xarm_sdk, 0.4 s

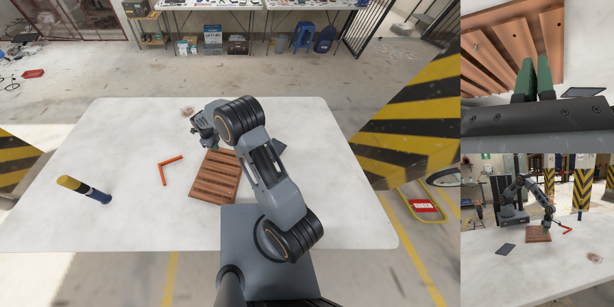R 489 234 74, -5 -23 -97, 94 -33 3, 6. Base. Camera 10 165 733, 55 -2 -83, -3 -100 0
arm.set_servo_cartesian([488.6, 233.6, 74.5, 178.1, 13.8, 70.1])
arm.set_gripper_position(55)
base.move(0.0, 0.0, 0.0)

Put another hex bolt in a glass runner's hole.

arm.set_servo_cartesian([478.7, 275.9, 50.3, 180.1, 21.8, 73.1])
arm.set_gripper_position(1)
